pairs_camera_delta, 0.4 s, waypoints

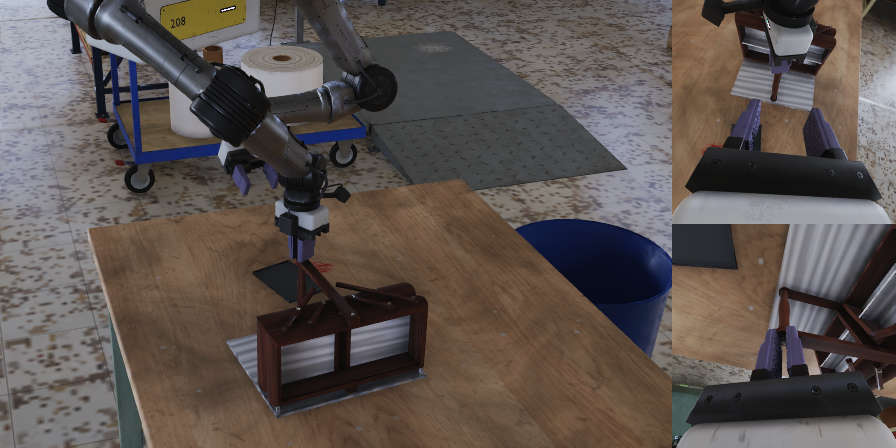R -67 54 2031, -2 88 47, 77 31 -56, 10. L -154 -84 2106, 42 80 -43, -87 22 -45, 54. Base. Camera 1174, 2 -89 -46

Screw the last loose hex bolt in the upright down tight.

R: position x=+1 y=+0 z=+0 rotation rx=+0.2 ry=-9.3 rz=-4.9 grip=-10 | L: position x=+0 y=+0 z=+0 | base forward=+0 left=+0 turn_left=+0.0
